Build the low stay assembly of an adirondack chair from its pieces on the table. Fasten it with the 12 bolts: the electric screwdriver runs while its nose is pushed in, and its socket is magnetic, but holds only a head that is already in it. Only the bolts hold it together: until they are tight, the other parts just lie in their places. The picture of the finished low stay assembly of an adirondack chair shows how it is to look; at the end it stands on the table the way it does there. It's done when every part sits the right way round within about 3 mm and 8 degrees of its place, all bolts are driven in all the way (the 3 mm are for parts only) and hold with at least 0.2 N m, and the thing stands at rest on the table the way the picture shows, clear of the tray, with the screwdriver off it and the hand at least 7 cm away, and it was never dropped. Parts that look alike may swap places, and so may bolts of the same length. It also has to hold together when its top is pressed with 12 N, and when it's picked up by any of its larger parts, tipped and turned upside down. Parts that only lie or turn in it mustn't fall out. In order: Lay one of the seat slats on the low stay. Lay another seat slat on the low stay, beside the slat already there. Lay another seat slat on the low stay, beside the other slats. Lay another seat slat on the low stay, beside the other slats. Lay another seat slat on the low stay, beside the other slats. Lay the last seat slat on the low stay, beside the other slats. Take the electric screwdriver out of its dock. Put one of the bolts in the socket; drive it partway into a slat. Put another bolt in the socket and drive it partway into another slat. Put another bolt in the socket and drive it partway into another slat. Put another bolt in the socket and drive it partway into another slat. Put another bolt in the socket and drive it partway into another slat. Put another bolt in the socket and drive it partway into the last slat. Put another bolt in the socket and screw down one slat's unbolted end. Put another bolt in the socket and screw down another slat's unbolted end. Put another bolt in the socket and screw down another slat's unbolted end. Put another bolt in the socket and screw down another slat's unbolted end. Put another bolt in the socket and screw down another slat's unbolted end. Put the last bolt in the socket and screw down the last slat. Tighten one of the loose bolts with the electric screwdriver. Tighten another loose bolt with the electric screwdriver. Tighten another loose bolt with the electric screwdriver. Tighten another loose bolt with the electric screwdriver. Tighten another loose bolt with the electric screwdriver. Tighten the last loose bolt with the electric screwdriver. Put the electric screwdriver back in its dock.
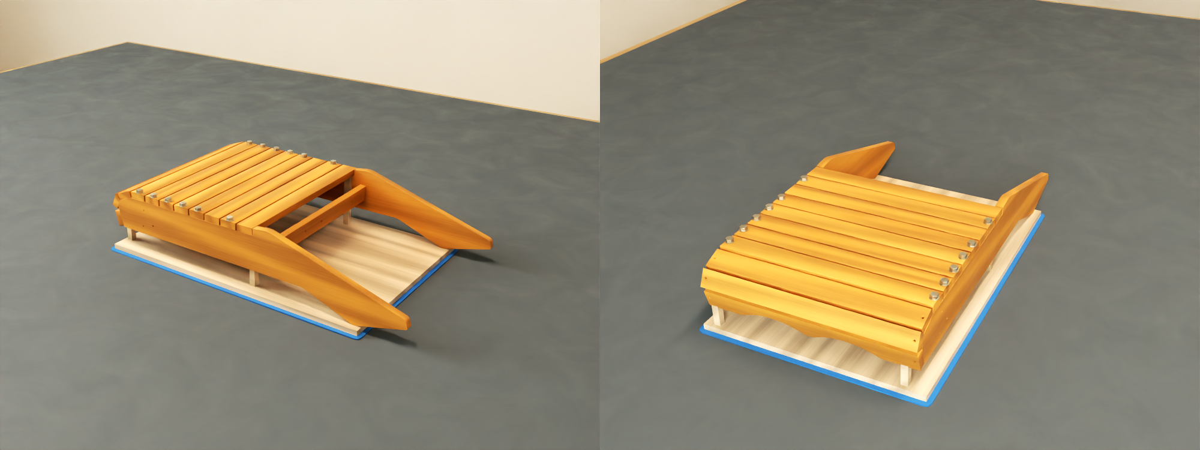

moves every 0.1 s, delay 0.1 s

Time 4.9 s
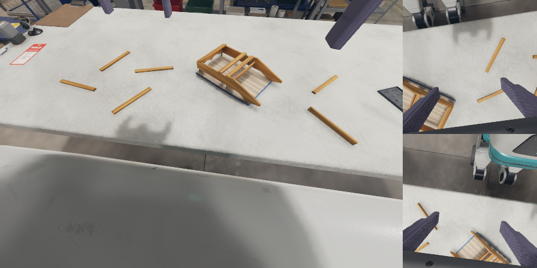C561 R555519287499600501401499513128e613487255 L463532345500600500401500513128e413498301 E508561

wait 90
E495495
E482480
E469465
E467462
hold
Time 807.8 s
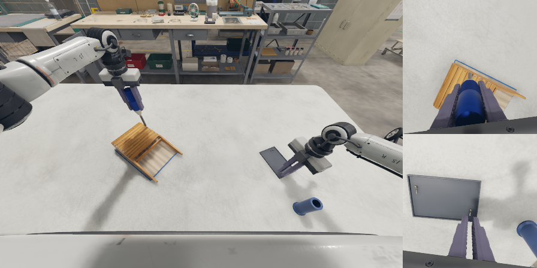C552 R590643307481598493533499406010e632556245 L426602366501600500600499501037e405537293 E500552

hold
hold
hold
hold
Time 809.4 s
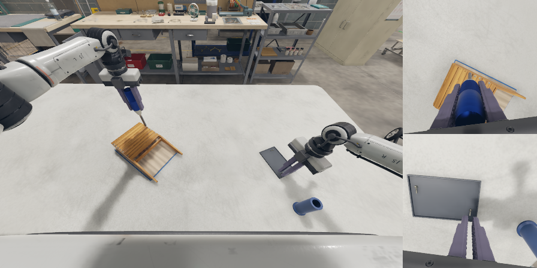C552 R590643307481598493533499406010e632556245 L426602366501600500600499501037e405537293 E500552

hold
hold
hold
hold
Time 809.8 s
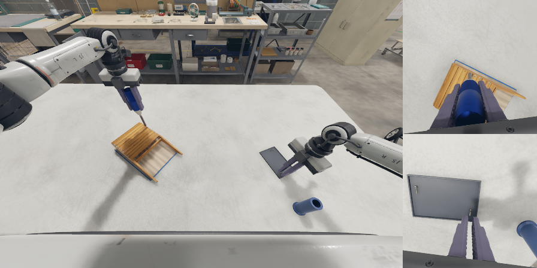C552 R590643307481598493533499406010e632556245 L426602366501600500600499501037e405537294 E500552

hold
hold
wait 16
L501500500
L503500498
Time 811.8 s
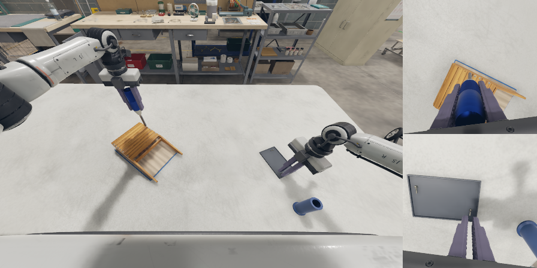C552 R590643307481598493533499406010e632556245 L426602366501600500600499501037e405537293 E500552

L504500498
hold
L501500500
L498500501
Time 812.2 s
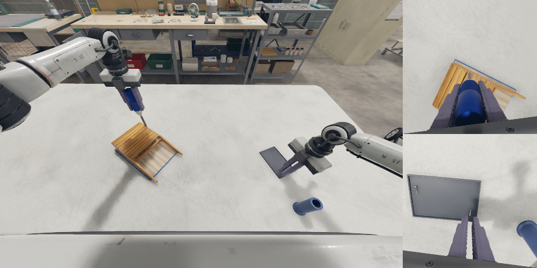C552 R590643307481598493533499406010e632556245 L427602365500600500600500501037e405537293 E500552

L496500502
hold
hold
L500499500
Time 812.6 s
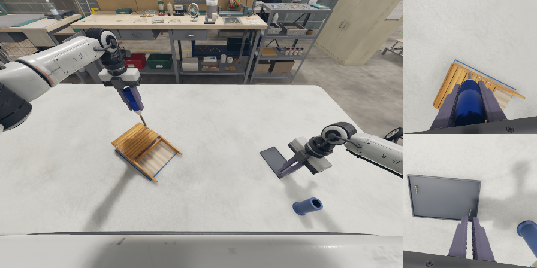C552 R590643307481598493533499406010e632556245 L426602366501600500600499501037e405537293 E500552

L501500500
L501500500
hold
hold
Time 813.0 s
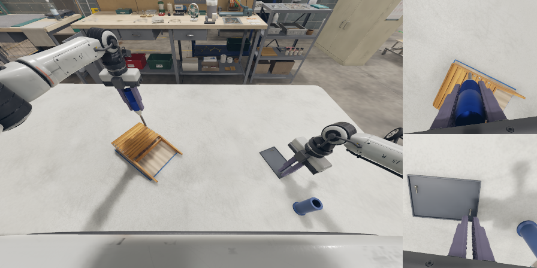C552 R590643307481598493533499406010e632556245 L427602366501600500600499501037e405537293 E500552

hold
hold
hold
hold
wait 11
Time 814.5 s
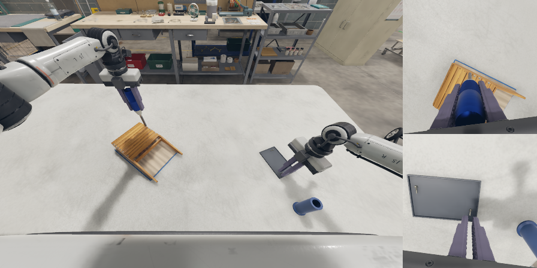C552 R590643307481598493533499406010e632556245 L427602366501600500600499501037e405537293 E500552

hold
hold
hold
hold
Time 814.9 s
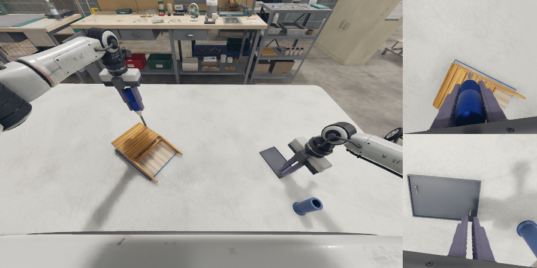C552 R590643307481598493533499406010e632556245 L427602366501600500600499501037e405537293 E500552

hold
hold
hold
hold
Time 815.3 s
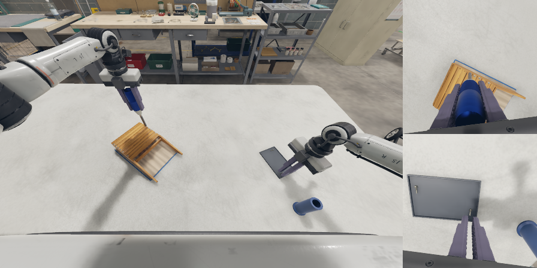C552 R590643307481598493533499406010e632556245 L427602366501600500600499501037e405537293 E500552

hold
hold
hold
hold
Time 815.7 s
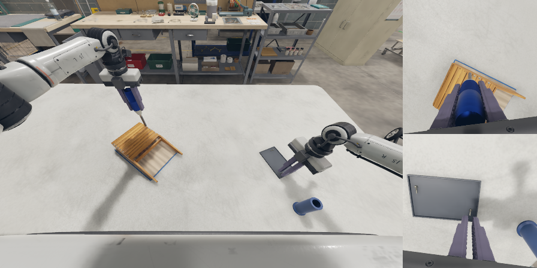C552 R590643307481598493533499406010e632556245 L427602366501600500600499501037e405537293 E500552

hold
L501499500
L501499498
L502500498
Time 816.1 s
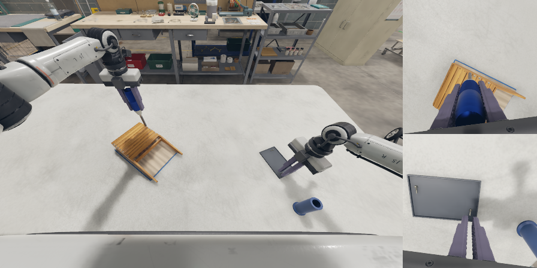C552 R590643307481598493533499406010e632556245 L427602366500600500600500501037e405537293 E500552

hold
hold
L499499502
L497500504
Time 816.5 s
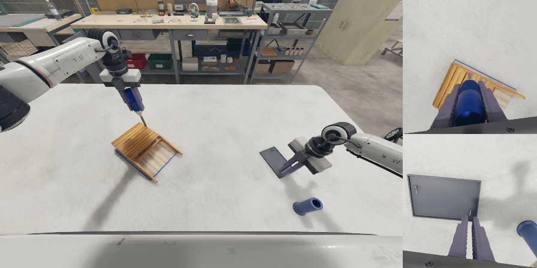C552 R590643307481598493533499406010e632556245 L427603365500600500600500501037e404537293 E500552

hold
L500500502
L502500500
L504500498
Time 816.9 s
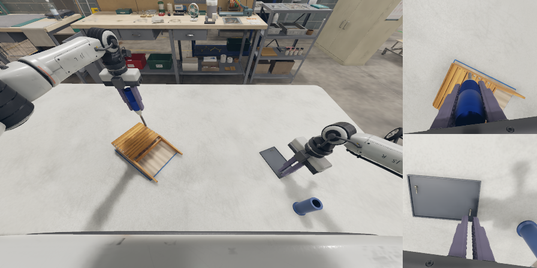C552 R590643307481598493533499406010e632556245 L427603366501600499600499501037e406537294 E500552

hold
L501500500
L498500501
L495500501
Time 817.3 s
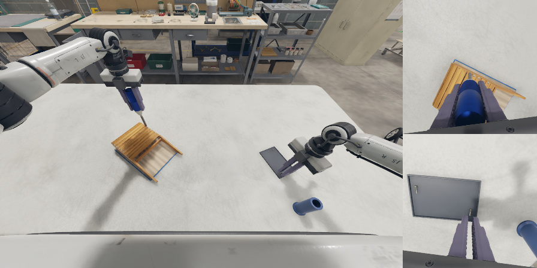C552 R590643307481598493533499406010e632556245 L427603365500600500600500501037e405537294 E500552

L496500501
L498500501501500500500
L501500500
L502500500
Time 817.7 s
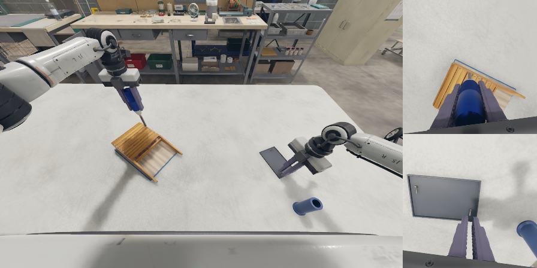C552 R590643307481598493533499406010e632556245 L426603366501600500600499501037e405537293 E500552

hold
hold
hold
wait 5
Le500506500
